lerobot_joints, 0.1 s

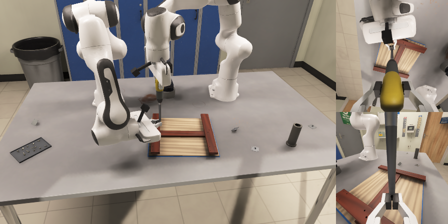R joints -5 33 10 126 71 88 23, 482 -120 897, -33 94 -7, 94 33 0, 2. L joints 74 17 -28 98 7 68 -36, 478 -116 1091, 0 3 -100, -98 -18 -1, 34. Camera 1417 -241 1576, -82 14 -55, 16 99 2
{"right_j1.pos": -4.8, "right_j2.pos": 32.8, "right_j3.pos": 10.2, "right_j4.pos": 125.8, "right_j5.pos": 71.5, "right_j6.pos": 87.7, "right_j7.pos": 22.6, "right_grip.pos": 2, "left_j1.pos": 74.0, "left_j2.pos": 17.2, "left_j3.pos": -28.2, "left_j4.pos": 97.9, "left_j5.pos": 7.4, "left_j6.pos": 67.9, "left_j7.pos": -35.8, "left_grip.pos": 43}

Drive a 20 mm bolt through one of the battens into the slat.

{"right_j1.pos": -4.9, "right_j2.pos": 32.6, "right_j3.pos": 10.2, "right_j4.pos": 125.8, "right_j5.pos": 71.5, "right_j6.pos": 87.9, "right_j7.pos": 22.7, "right_grip.pos": 0, "left_j1.pos": 74.0, "left_j2.pos": 17.1, "left_j3.pos": -28.1, "left_j4.pos": 97.9, "left_j5.pos": 7.1, "left_j6.pos": 68.3, "left_j7.pos": -35.7, "left_grip.pos": 0}
